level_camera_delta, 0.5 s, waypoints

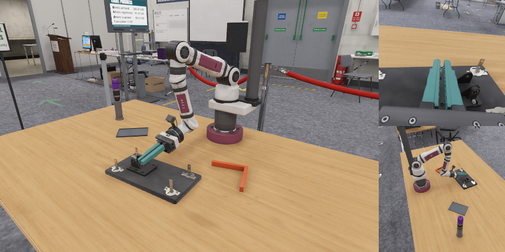R -157 407 694, -65 26 -72, -75 -1 67, 6. Camera 1232, 0 38 93, 100 0 0

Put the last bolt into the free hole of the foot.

R501517498499501500494
